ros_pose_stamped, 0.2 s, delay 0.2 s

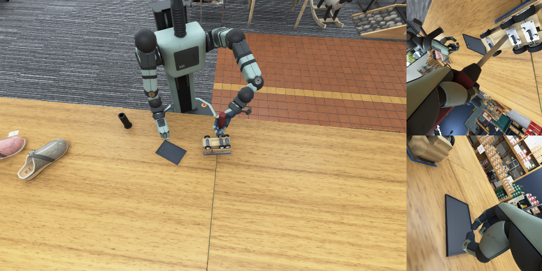R 462 -263 63, 19 -9 -98, 98 -5 19, 0, tips 15 30 90, 15 49 92, 5 36 62, -8 34 55. L 642 -26 217, 80 -47 -38, 60 71 37, 0, tips 15 -54 98, 18 -65 105, 4 -33 102, -10 -49 102. Base. Camera 1013 -270 983, -45 18 -87, 40 92 -1
right_pose: {position: {x: 0.4620, y: -0.2631, z: 0.0628}, orientation: {x: 0.723, y: 0.683, z: 0.039, w: 0.095}}
right_gripper: {position: 0.0002}
right_thumb: {thumb_x: 0.0147, thumb_y: 0.0298, thumb_z: 0.0903}
right_index: {index_x: 0.0154, index_y: 0.0489, index_z: 0.0918}
right_middle: {middle_x: 0.0055, middle_y: 0.0363, middle_z: 0.0620}
right_ring: {ring_x: -0.0085, ring_y: 0.0337, ring_z: 0.0554}
left_pose: {position: {x: 0.6422, y: -0.0260, z: 0.2166}, orientation: {x: 0.377, y: 0.741, z: -0.034, w: 0.555}}
left_gripper: {position: 0.0000}
left_thumb: {thumb_x: 0.0151, thumb_y: -0.0536, thumb_z: 0.0984}
left_index: {index_x: 0.0178, index_y: -0.0647, index_z: 0.1052}
left_middle: {middle_x: 0.0040, middle_y: -0.0332, middle_z: 0.1017}
left_ring: {ring_x: -0.0102, ring_y: -0.0492, ring_z: 0.1021}
base: {forward: 0.0000, left: 0.0000, turn_left: 0.000}

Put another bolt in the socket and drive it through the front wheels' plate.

right_pose: {position: {x: 0.4729, y: -0.2825, z: 0.0538}, orientation: {x: 0.863, y: 0.500, z: 0.038, w: 0.062}}
right_gripper: {position: 0.0000}
right_thumb: {thumb_x: 0.0146, thumb_y: 0.0301, thumb_z: 0.0903}
right_index: {index_x: 0.0152, index_y: 0.0485, index_z: 0.0919}
right_middle: {middle_x: 0.0047, middle_y: 0.0364, middle_z: 0.0621}
right_ring: {ring_x: -0.0085, ring_y: 0.0340, ring_z: 0.0553}
left_pose: {position: {x: 0.6421, y: -0.0250, z: 0.2170}, orientation: {x: 0.377, y: 0.742, z: -0.035, w: 0.554}}
left_thumb: {thumb_x: 0.0167, thumb_y: -0.0776, thumb_z: 0.0804}
left_index: {index_x: 0.0178, index_y: -0.0570, index_z: 0.1043}
left_middle: {middle_x: 0.0050, middle_y: -0.0259, middle_z: 0.0975}
left_ring: {ring_x: -0.0102, ring_y: -0.0499, ring_z: 0.1022}
base: {forward: -0.0001, left: 0.0000, turn_left: 0.000}
